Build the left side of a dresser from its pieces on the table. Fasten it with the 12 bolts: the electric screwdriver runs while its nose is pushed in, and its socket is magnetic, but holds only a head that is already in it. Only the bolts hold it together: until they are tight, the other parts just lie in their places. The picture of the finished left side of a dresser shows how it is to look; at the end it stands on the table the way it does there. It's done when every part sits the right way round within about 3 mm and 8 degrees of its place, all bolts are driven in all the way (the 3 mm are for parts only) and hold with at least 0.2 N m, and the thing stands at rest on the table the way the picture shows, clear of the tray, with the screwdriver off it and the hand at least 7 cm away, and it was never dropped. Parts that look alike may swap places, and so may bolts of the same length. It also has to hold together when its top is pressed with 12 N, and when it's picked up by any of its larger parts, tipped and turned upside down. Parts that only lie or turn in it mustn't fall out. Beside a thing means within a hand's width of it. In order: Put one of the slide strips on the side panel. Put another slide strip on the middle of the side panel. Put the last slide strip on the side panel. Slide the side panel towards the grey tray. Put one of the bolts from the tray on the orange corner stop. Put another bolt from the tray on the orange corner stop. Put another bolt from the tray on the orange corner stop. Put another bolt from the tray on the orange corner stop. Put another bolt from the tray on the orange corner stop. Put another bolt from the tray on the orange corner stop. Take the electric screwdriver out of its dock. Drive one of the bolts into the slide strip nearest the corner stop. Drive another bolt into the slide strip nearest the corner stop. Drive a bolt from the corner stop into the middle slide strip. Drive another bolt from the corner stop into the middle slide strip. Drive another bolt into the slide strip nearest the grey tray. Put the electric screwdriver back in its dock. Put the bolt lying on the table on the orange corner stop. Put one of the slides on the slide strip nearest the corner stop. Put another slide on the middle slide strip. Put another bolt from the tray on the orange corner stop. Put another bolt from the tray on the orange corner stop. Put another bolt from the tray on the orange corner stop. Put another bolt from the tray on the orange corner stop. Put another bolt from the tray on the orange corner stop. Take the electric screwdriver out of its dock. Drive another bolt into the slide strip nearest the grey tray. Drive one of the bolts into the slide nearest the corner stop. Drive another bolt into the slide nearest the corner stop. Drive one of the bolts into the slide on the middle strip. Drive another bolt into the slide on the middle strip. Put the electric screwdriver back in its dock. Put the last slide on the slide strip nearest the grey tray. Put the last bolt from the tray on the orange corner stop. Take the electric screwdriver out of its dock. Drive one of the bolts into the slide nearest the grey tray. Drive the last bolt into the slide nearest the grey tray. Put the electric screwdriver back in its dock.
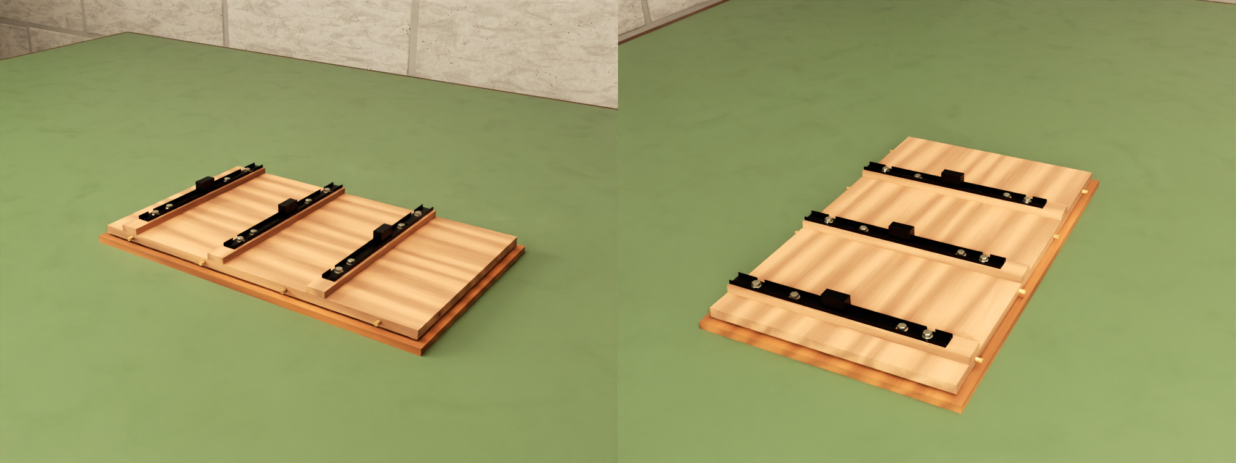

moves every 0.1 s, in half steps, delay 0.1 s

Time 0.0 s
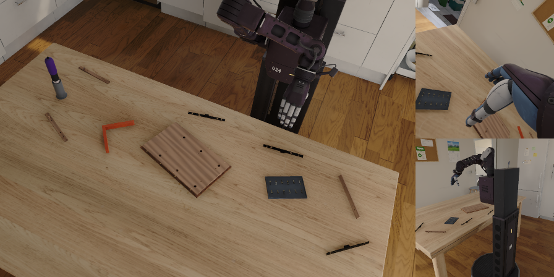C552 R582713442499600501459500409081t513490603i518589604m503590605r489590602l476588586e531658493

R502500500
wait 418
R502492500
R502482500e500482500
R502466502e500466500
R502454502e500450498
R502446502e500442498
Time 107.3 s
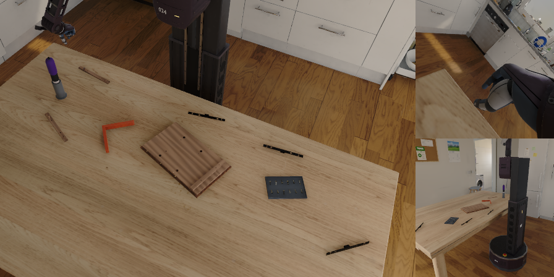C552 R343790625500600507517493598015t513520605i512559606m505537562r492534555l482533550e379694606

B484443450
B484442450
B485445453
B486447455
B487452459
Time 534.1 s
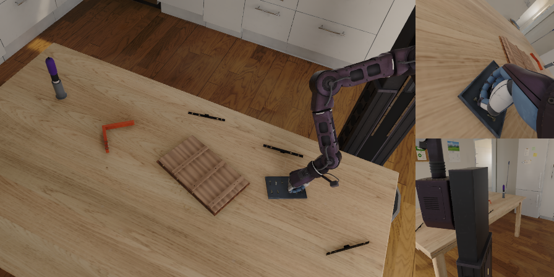C552 R602805425500600501403500477000t515534589i516544591m505536558r492534552l483533547e614714478

Rt500504499i500496498m500500497r500500498
R502502498t500503499i500497498m500501498r500501498l500501499
Rm500501499
Rm500501501r500501500e501516512
R502500500
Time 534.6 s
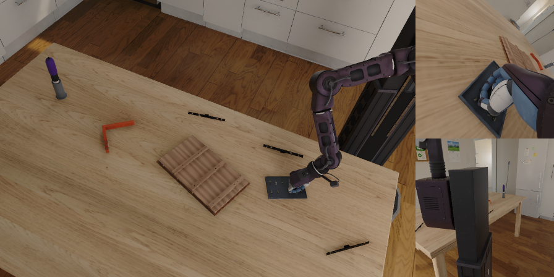C552 R603804425500600501403500477000t514534589i516545591m505537555r492535549l482534545e614714478

R500496502t501502499m500500501
R502492500
R502488500
R502486502
Rt501503499i501496498m500500499r499501499
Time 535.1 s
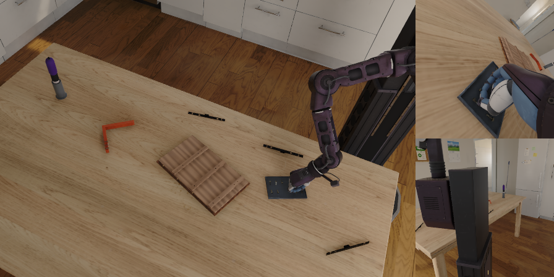C552 R602803425500600501403500477000t515534590i516544591m505537556r492535550l482534545e614715480

R502494500m500500498l500501499
Rr500501498
Ri500496498m500500498r500501498l500501498
R502500500t500504498
hold
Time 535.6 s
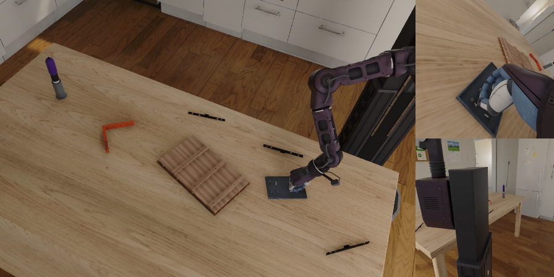C552 R603802425500600501403500477000t515534590i516544591m505537553r492536548l482535543e614714481

hold
hold
Rm500501500
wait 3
R502494500
R502482500
R500468500
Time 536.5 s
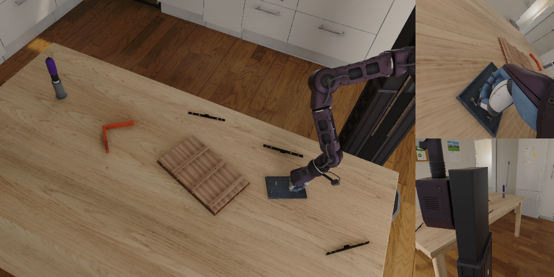C552 R603802425500600501403500477000t515534590i516544591m505538553r492536547l482535543e614714481

R500454500
R502448500i501495497
R502450500
R502454500
R500462500
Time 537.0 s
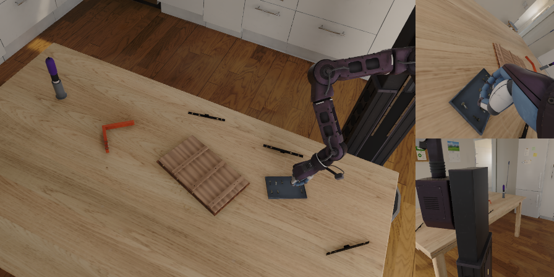C552 R602791425500600501403500477000t515534590i516544591m505538553r492536547l482535543e612708484

R500474500
R502488500
hold
R502498500
hold
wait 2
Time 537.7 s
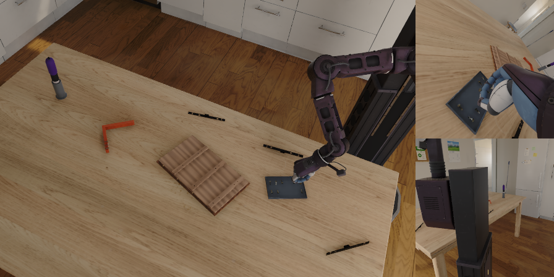C552 R602787425500600501403500477000t515534590i516544591m505538553r492536547l482535543e611705486

Rt500504499 B498497500
B492488500
B484474500
R496502504500500500500 B477462501
B473456501
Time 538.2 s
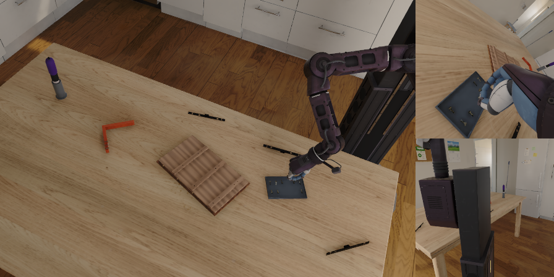C552 R596786429500600501403500477000t515534590i516544592m505538553r492536547l482535543e607705489

B473456500
B478464500
B485477500
B494490500
R508496497 B499496500
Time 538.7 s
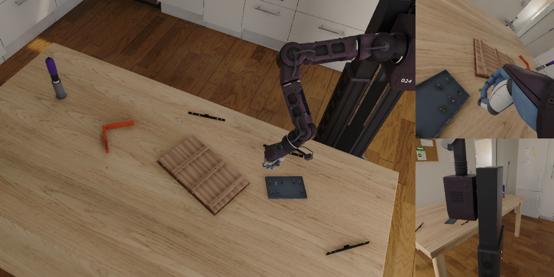C552 R577787441500600501403500477000t515534590i516544592m505538553r492536547l482535543e587705501

B499495500
B497490500
B496485500
B495480500
B494476501
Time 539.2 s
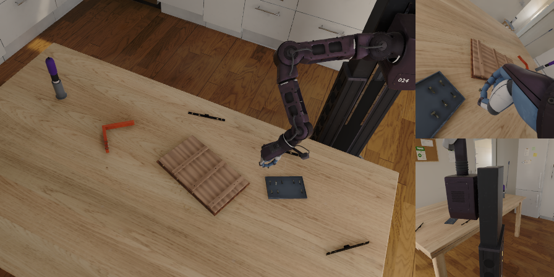C552 R573787442500600501403500477000t515534590i516544592m505538553r492536547l482535543e583705502

B493472501
B492469500
B491465500
B491461500
B490458500
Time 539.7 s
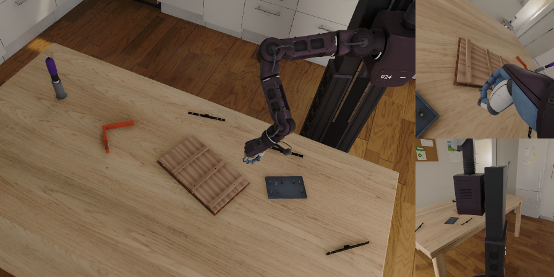C552 R557787445500600501403500477000t515534590i516544592m505538553r492536547l482535543e568705506

B489455500
B488452501
B487449501
B486446500
B486444500
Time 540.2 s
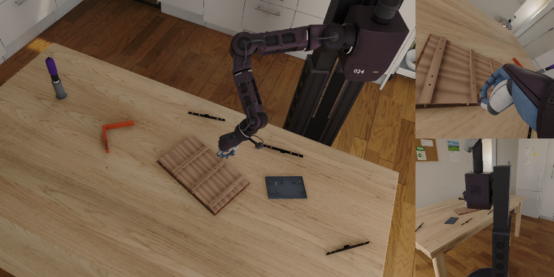C552 R533787451500600501403500476000t515534590i516544592m505538553r492536547l482535543e544705511

B485441500
B485440501
B484438501
B484437501
Rt499503498 B484436500
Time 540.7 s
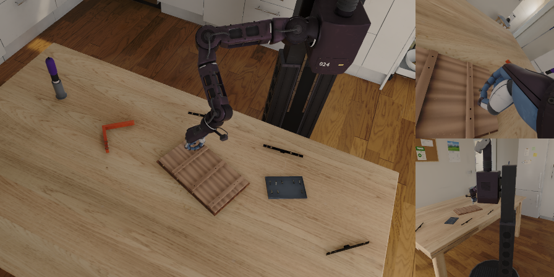C552 R502787459500600501403500476000t515534590i516544592m505538553r492536547l482535543e514705519

B484435500
B483434500
Ri501495496 B483434501
Rt500503499 B484434501
B484435500
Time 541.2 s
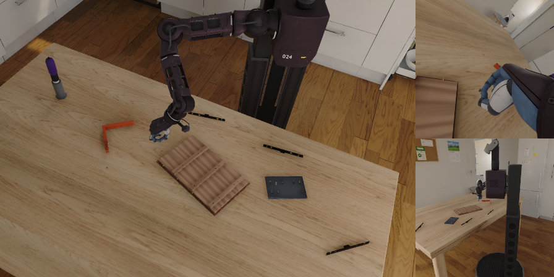C552 R468787467500600501403500476000t514534590i516544591m505538553r492536547l482535543e480705527

B484435500
B484436501
B484438501
B484439500
B485440500
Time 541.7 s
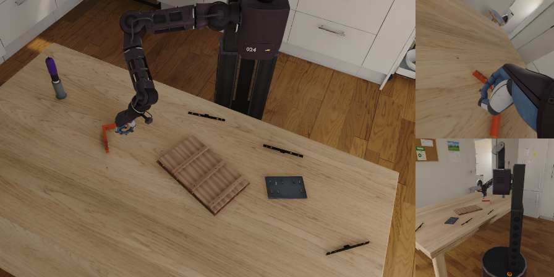C552 R438787474500600501403500476000t514534590i516544591m505538553r492536547l482535543e447705535

B486442500
B486445501
B486447501
B487450500
B488452500
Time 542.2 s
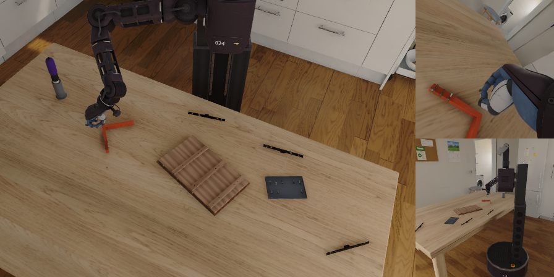C552 R406787482500600501403500476000t514534590i516544591m505538553r492536547l482535543e417705542

B489455500
B490458501
B491463500
B491466500
B492470500
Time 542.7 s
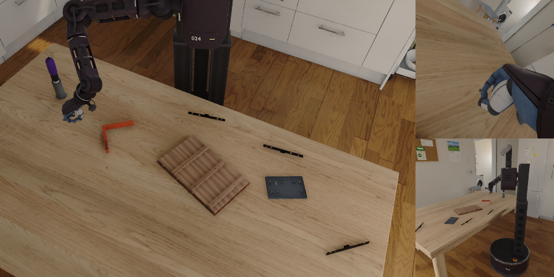C552 R384787487500600501403500476000t514534590i516544591m505538553r492536547l482535543e394705548

B494474501
B495478500
B495482500
B496486500
B497490500
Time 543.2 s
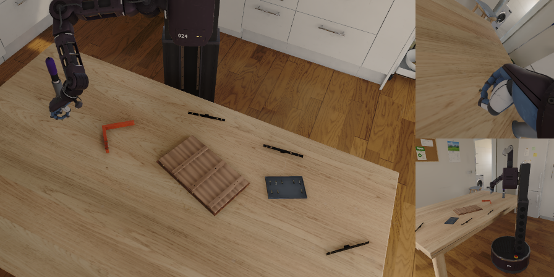C552 R372787490500600501403500476000t514534590i516544591m505538553r492536547l482535543e381705551

B499495500
hold
hold
hold
hold
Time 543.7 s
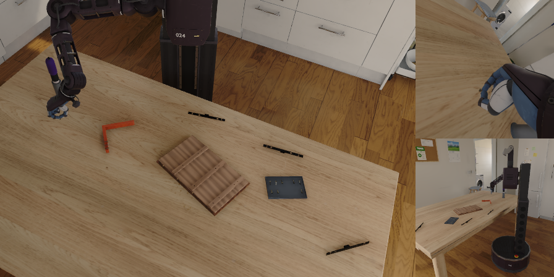C552 R370787490500600501403500476000t514534590i516544591m505538553r492536547l482535543e378705551

hold
hold
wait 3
Rt501503499
hold
hold
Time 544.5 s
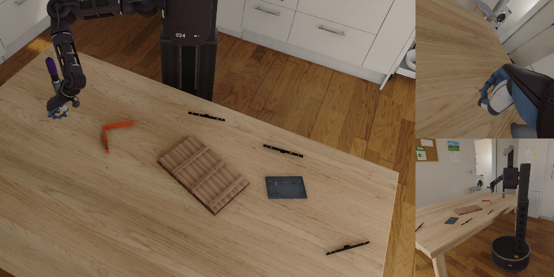C552 R370787490500600501403500476000t514534590i516544591m505538553r492536547l482535543e378705551

hold
hold
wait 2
R508500499500494500500
R518500495500482502500
R533502492500468504500
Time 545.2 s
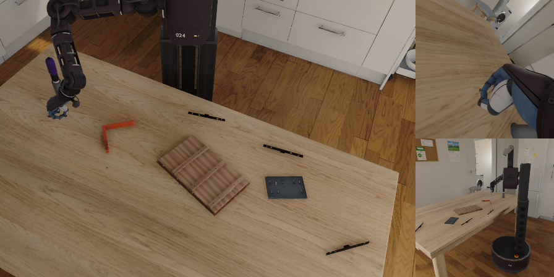C552 R370787490500600501403500475000t514533590i516544591m505538553r492536547l482535543e378705552

R547504490498454504500
R557506486498444504500t500503499
R563504483496438504500
R565504483496434506500
R567506483494432504500
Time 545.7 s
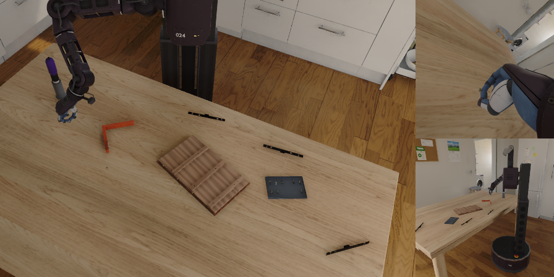C552 R381788487496600499420497441000t514533590i516544591m505538553r492536547l482535543e378705553

R565508483494434504500
R566508481494434502500
R566506479494434502500
R566504481494434502500
R566506481494436502500
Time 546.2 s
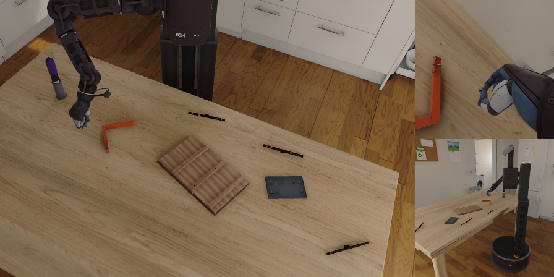C552 R397789483496600492464491407000t514534590i516544591m505538553r492536547l482535543e378706553

R561506483494438500500
R555506484494442500500
R551504486494448498500i501495496
R543510487496458498500
R533522490498470498500
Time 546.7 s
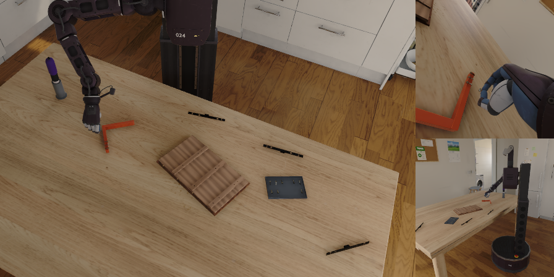C552 R411791479501599486513486402000t514534590i516544591m505538553r492536547l482535543e379708551

R521530494498482500500
R510528497
R504520500
R502510500500500500500
hold
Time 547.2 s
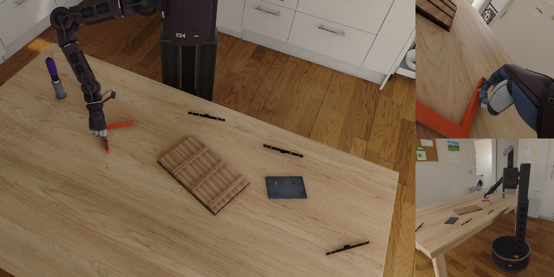C552 R415797477503599485528485405000t514534590i516544591m505538553r492536547l482535543e380713548

hold
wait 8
R502500500
R502504500
R504508498
R504510498
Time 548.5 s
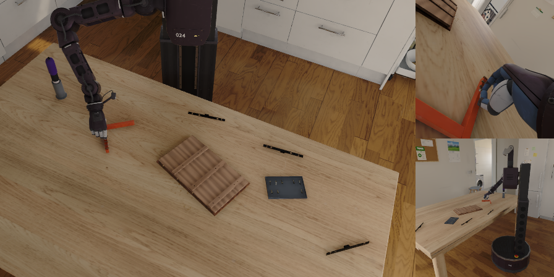C552 R416798477503599485528485405000t514534590i516544591m505538553r492536547l482535543e380714548

R502510500
hold
R502504500
hold
hold
